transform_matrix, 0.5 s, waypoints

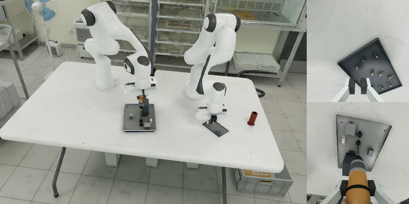R 462 1 207, -16 -6 -99, 33 -94 1, 35. L 429 455 41, -1 0 -100, -18 98 0, 10. Camera 1648 196 1075, -80 -8 -60, -13 99 4
right matrix: 0.929 0.334 -0.159 0.462 0.328 -0.942 -0.063 0.001 -0.171 0.006 -0.985 0.207; gripper: 0.035
left matrix: -0.984 -0.177 -0.005 0.429 -0.177 0.984 0.004 0.455 0.005 0.005 -1.000 0.041; gripper: 0.010

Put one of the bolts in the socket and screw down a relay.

right matrix: 0.929 0.335 -0.158 0.460 0.329 -0.942 -0.063 0.001 -0.170 0.006 -0.985 0.198; gripper: 0.000
left matrix: -0.984 -0.177 -0.005 0.428 -0.177 0.984 0.004 0.455 0.004 0.005 -1.000 0.041
